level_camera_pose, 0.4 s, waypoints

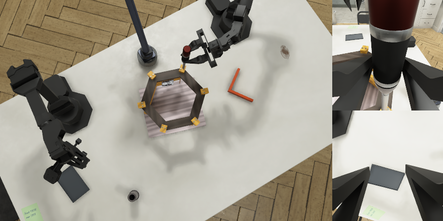R -343 1145 41, 0 100 -1, 86 -1 -50, 40. L 79 1068 409, -90 31 -32, -34 0 94, 30. Camera 1414, 0 98 19, 100 0 0
R414786260500600499586499450040 L520767352410531468466500594030

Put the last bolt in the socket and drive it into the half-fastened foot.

R414786260500600500586500450040 L520767352410530468467501594025
